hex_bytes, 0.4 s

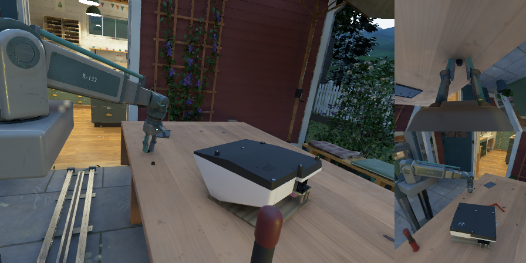R -189 379 1010, -17 98 14, -64 0 -77, 23. Base. Camera 1163, 3 26 96, 100 -10 0

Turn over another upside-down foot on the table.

7CB7F67F4804B47800C19800800800
